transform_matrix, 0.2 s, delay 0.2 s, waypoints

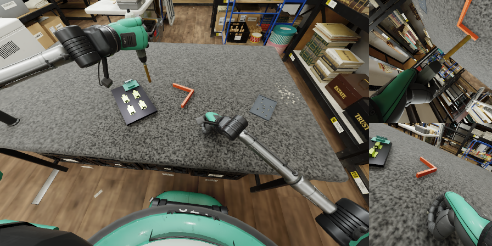R 452 -36 -5, -2 30 -95, 100 6 -1, 0, tips 18 41 105, 19 54 107, 7 44 65, -10 42 57, -22 41 52. L 608 221 325, 96 28 -8, -26 95 18, 0, tips 34 -64 103, 20 -39 66, 6 -38 67, -9 -33 63, -21 -31 62. Base. Camera 137 8 509, 55 7 -83, 10 -99 -1
right matrix: -0.057 0.998 -0.024 0.452 0.950 0.062 0.305 -0.036 0.306 -0.005 -0.952 -0.005; gripper: 0.000; thumb: 0.018 0.041 0.105; index: 0.019 0.054 0.107; middle: 0.007 0.044 0.065; ring: -0.010 0.042 0.057; little: -0.022 0.041 0.052
left matrix: -0.124 -0.264 0.956 0.608 0.149 0.948 0.281 0.221 -0.981 0.177 -0.078 0.325; gripper: 0.000; thumb: 0.034 -0.064 0.103; index: 0.020 -0.039 0.066; middle: 0.006 -0.038 0.067; ring: -0.009 -0.033 0.063; little: -0.021 -0.031 0.062
base: 0.000 0.000 0.000

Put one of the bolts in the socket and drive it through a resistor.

right matrix: -0.060 0.998 -0.015 0.452 0.950 0.062 0.306 -0.038 0.306 0.004 -0.952 0.009; thumb: 0.018 0.042 0.105; index: 0.019 0.052 0.106; middle: 0.007 0.044 0.064; ring: -0.010 0.043 0.057; little: -0.021 0.041 0.053
left matrix: -0.125 -0.264 0.956 0.608 0.155 0.947 0.282 0.220 -0.980 0.183 -0.078 0.326; thumb: 0.034 -0.065 0.102; index: 0.021 -0.047 0.057; middle: 0.005 -0.044 0.059; ring: -0.010 -0.041 0.052; little: -0.021 -0.039 0.049
